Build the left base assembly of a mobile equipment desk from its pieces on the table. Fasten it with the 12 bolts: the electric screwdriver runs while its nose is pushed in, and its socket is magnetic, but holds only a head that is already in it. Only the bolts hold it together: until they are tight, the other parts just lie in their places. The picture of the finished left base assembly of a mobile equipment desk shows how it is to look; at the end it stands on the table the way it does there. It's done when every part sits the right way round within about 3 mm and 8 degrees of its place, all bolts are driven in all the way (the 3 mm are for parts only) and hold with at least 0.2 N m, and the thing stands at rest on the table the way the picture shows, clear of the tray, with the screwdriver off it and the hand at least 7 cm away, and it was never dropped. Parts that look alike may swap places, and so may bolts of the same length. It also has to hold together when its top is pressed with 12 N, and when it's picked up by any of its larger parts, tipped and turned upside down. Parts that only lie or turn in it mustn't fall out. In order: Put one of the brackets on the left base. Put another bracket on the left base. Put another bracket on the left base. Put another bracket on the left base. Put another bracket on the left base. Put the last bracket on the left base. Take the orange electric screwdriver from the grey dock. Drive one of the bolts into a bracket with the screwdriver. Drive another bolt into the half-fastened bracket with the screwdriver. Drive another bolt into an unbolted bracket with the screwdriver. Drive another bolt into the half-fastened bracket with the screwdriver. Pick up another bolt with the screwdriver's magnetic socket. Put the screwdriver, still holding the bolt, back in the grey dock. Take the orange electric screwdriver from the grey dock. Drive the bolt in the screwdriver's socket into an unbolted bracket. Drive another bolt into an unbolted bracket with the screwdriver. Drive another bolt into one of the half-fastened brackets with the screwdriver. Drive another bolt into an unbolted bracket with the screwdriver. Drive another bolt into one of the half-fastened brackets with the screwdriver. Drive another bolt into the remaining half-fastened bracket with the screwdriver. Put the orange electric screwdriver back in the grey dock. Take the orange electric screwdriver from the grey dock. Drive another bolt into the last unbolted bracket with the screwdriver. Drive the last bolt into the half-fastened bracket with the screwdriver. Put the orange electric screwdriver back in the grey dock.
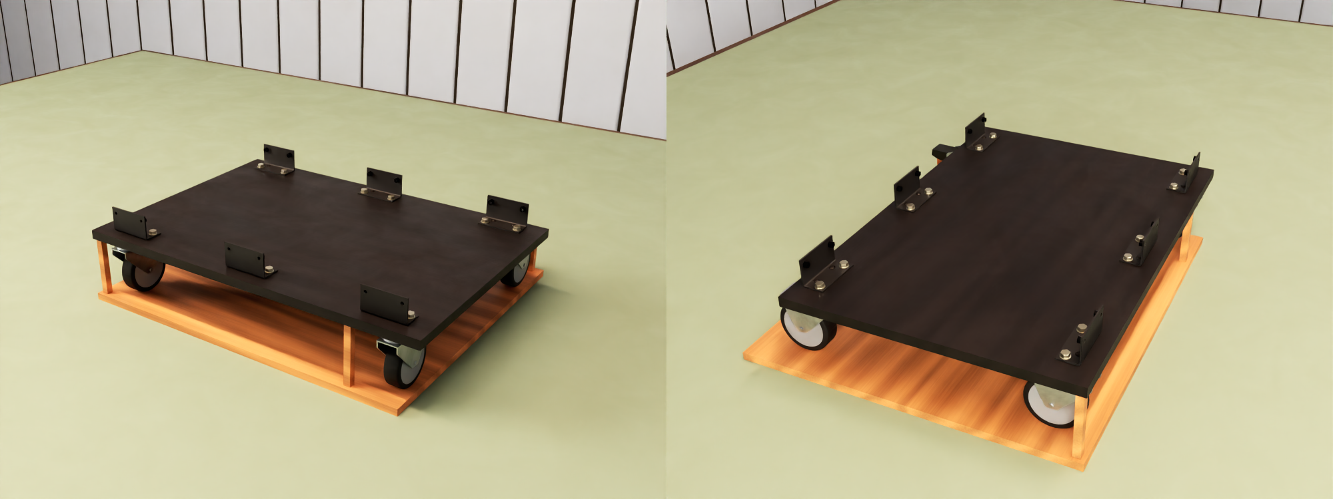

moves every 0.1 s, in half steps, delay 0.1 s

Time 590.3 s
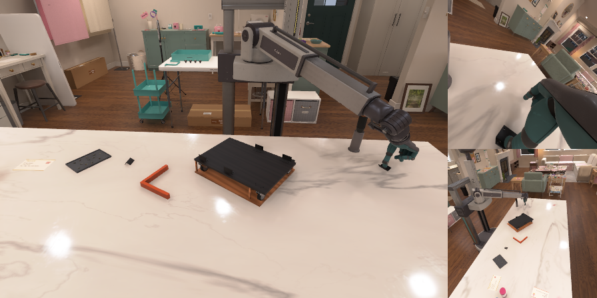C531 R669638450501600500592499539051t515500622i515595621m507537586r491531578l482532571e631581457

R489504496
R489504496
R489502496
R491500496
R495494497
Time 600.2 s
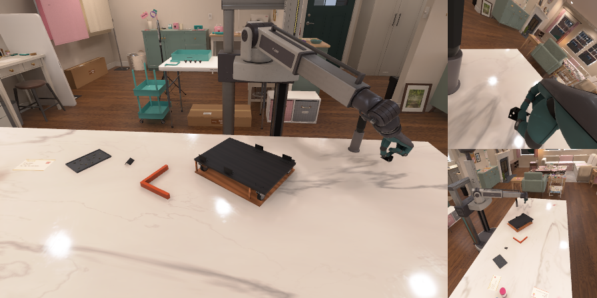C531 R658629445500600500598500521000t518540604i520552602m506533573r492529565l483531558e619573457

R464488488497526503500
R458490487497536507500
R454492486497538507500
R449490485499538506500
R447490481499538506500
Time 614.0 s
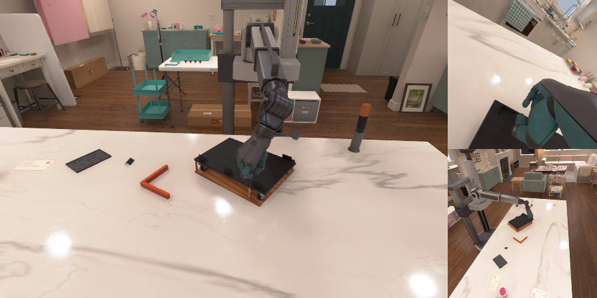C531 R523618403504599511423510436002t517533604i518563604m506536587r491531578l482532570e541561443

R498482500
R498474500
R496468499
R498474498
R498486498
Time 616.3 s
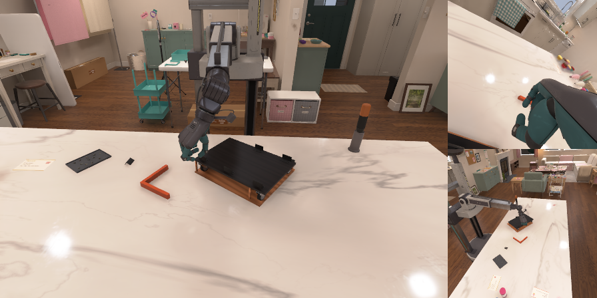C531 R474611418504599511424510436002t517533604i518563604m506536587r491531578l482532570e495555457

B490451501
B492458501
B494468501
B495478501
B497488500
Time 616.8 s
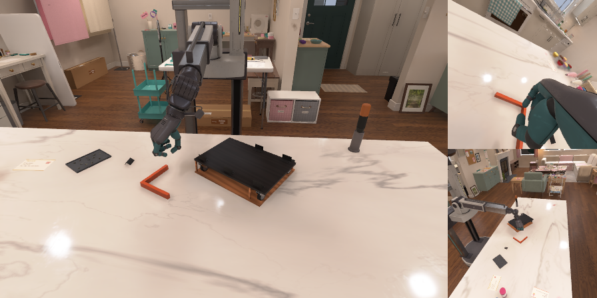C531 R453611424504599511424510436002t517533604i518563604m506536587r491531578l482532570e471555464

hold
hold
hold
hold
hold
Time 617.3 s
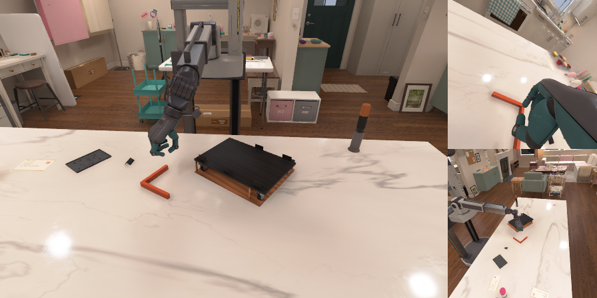C531 R451611425504599511424510436002t517533604i518563604m506536587r491531578l482532570e469555465

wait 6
Rt500499500
R496498501
R493496504i500501501
R491496506500492500500t500499500
R491496506500484500500
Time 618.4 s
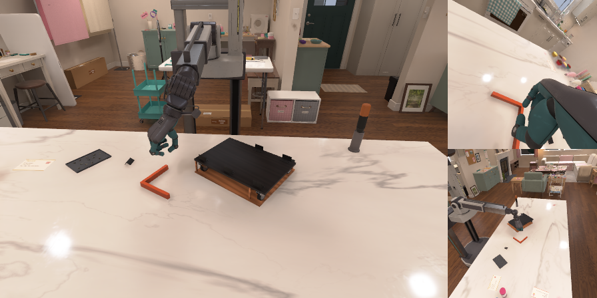C531 R451611425504599511424510436003t517532604i518563605m506536587r491531578l482532570e468555465

R491496506500482500500t500499500i499501500
R489496507500480502500
R485496507500474502500t500498500i499502500
R482496510500466500500t500499500i500501500
R480498513498462500500t500497500i500503500
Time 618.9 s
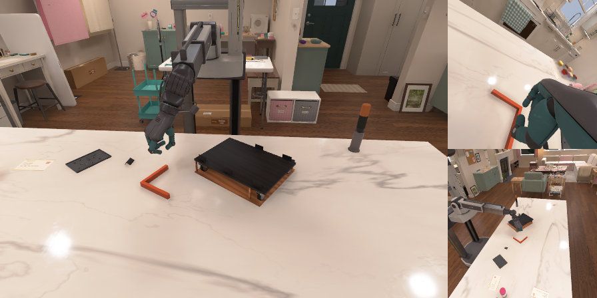C531 R448610428500599512440510421005t517531604i518565605m506536587r491531578l482532570e462554471

R479500515498462500500t500499500i500501500
R477504516498462500500t500496500i499503500
R471506517498462502500t500499500i500501500
R471506517500462502500t500496500i500504500
R470506519500464500500t500499500i500501500
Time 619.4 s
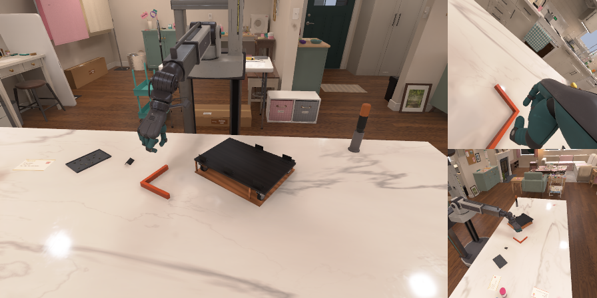C531 R442610431495599510469508405010t518527604i518568605m506536587r491531578l482532570e453554478

R470506519498462500500t499497500i499504500
R469506517498462500500t499499500i499501500
R470508519500462500500t499497500i499503500
R470512521500462500500t500499500i500501500
R467514524498462500500t500497501i500503500
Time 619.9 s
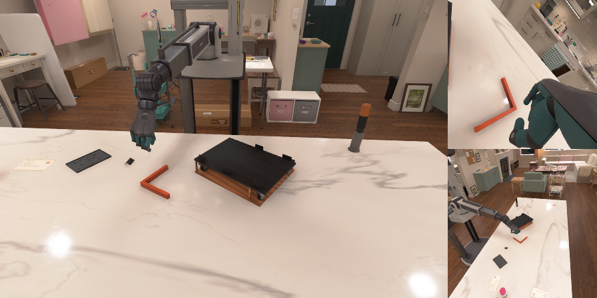C531 R434612436491599507504507400014t517525604i517571605m506536587r491531578l482532570e440556484

R464512523498462500500t500499500i500501500
R466514522498462500500t500497501i500504500
R468516522498462500500t500499500i500501500
R468516522500462500500t499497501i499503500
R470516521500462500500t500499500i499500500
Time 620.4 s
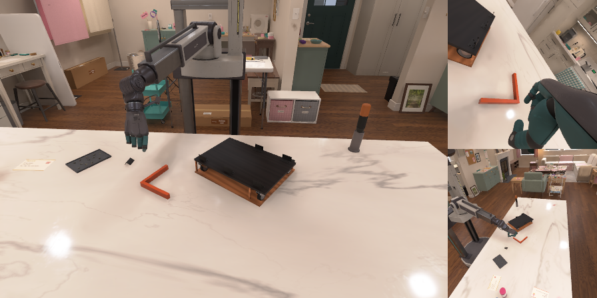C531 R425616442488599501538506408019t517522605i517575605m506536587r491531578l482532570e426560489

R470516521500462498500t499497501i499503500
R468516522498462498500
R470516521498462500500t500498501
R470516521500462500500
R472518521500462500500
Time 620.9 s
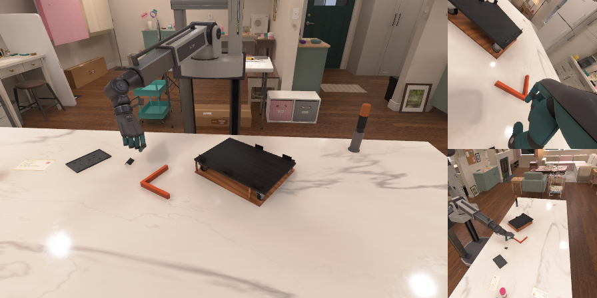C531 R417620448488599495569504427023t516519606i516578605m506536587r491531578l482532570e412564491

R475520518500462500500
R473520518500462500500
R473518516500462498500
R476518514500464498500
R478520513500464498500
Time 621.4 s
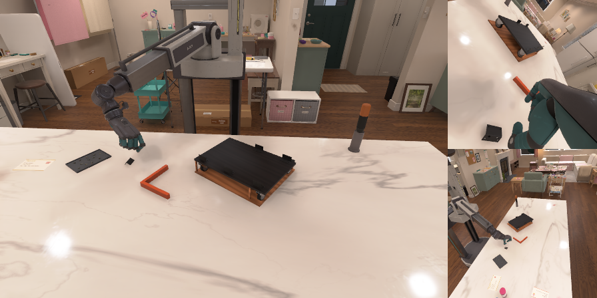C531 R410625454491599490590504456024t516518606i516578605m506536587r491531578l482532570e400568489

R484518510500468498500
R489514505500476500500
R491510504500478500500
R491508504500480500500
R489512507500478500500
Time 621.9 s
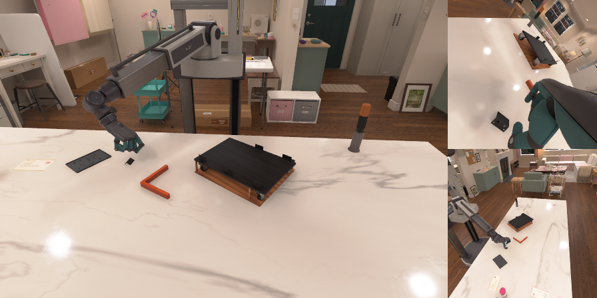C531 R406630456495599487599503485024t516518606i516578605m506536587r491531578l482532570e392573484

R487518507500476500500
R489518507500484500500
R495512503
R498506500
hold
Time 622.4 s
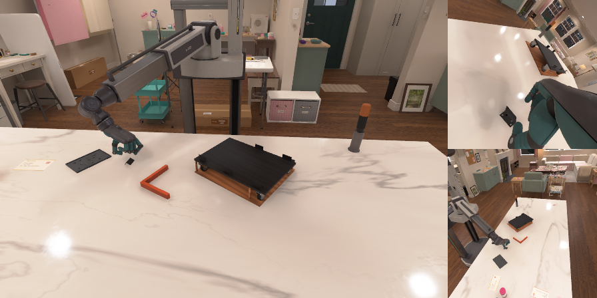C531 R404633458497599486600503498024t516518606i516578605m506536587r491531578l482532570e390576482

hold
R500500500
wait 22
R500502500
R501516504500498498500
R502532510
R502538510
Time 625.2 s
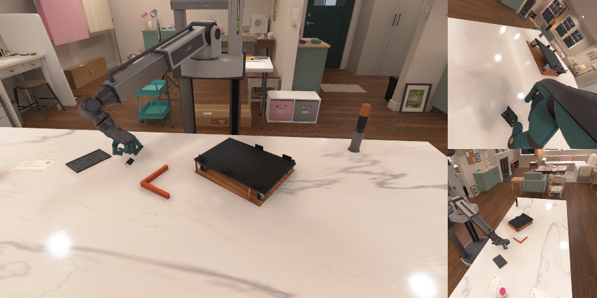C531 R404635458497599486600502499024t516518606i516578605m506536587r491531578l482532570e390577483

R502536508
R501530504
R502524502
R508512498
R512508497
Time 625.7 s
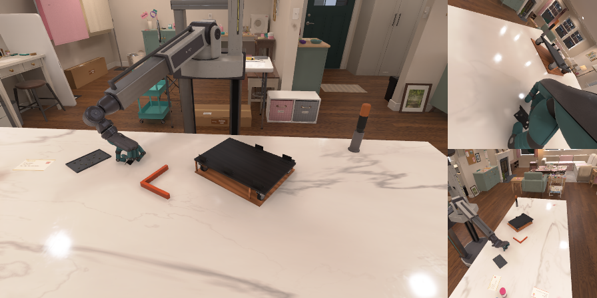C531 R404643460498599486600502499024t516518606i516577605m506536587r491531578l482532570e390585484

R516506496
R517502494i499504502
R515500494i499505502
R511496495i499505502
R510492498
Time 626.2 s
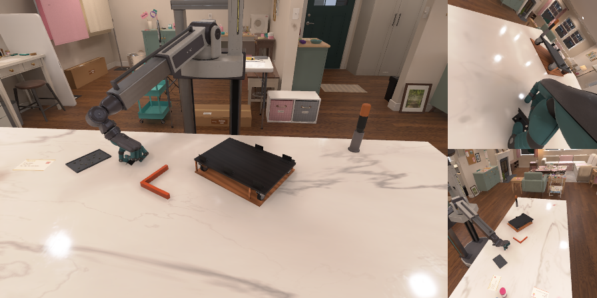C531 R408643459498599486600502499023t516518606i517576605m506536587r491531578l482532570e393585484

R510492498
R508492498i500499499
R508490498
R510490498i500498499
R510492498502500500500
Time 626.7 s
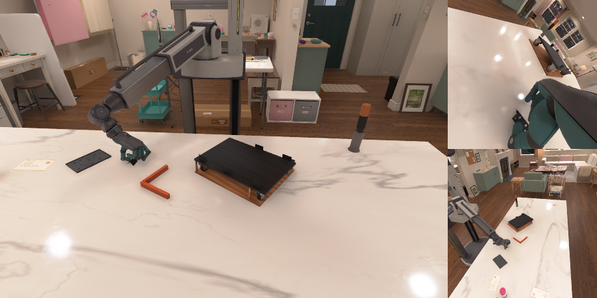C531 R410641459498599486600502499025t516518606i516579605m506536587r491531578l482532570e395583484

R510492498
R510492498
R512492499
R512492499
R512492497
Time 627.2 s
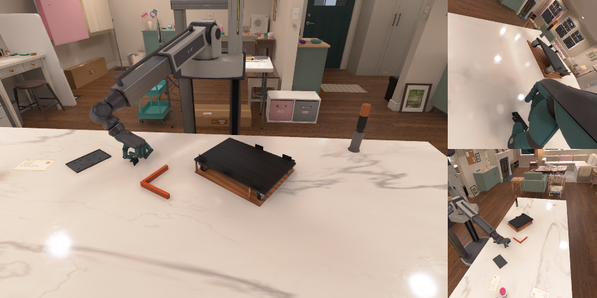C531 R413638459498599487600502499024t516518606i516578605m506536587r491531578l482532570e398580483

R510492498
R505486497
R501480496t500501499i500499500
R494482491506506499500t500504498i500495500
R485488487510510498500i501494500
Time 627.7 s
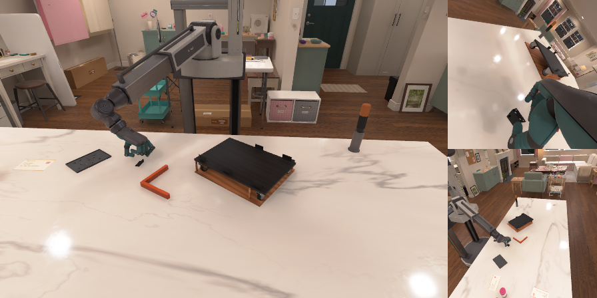C531 R415634458498599487600502498023t516519606i516578605m506536587r491531578l482532570e399577482

R478492485512512497500t501504498
R478494485514514497500t501505499i501495500
R480496486512512497500t501505500i501495500
R482496486510510498500i500495500
R490498490506506499500i500495500
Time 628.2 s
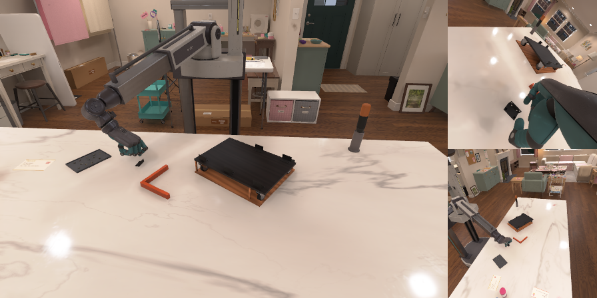C531 R410633455500600497599500488013t517525604i518570605m506536587r491531578l482532570e394576477

Rt500502500i500496500
Rt500502500
Rt500503500
Rt500500499i500497499
Rt500506497i501491496m501499497r500499497l500500498
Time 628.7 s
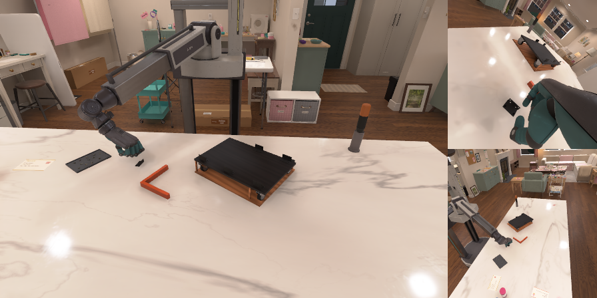C531 R409632454500600500599500485007t518529604i518565605m506536587r491531578l482532570e393576475

Rt501511495i503487493m501498496r501499496l501499496
Rt500501501i500502501m500501501r500500501l500500501
Rt500497502
hold
Ri499503501
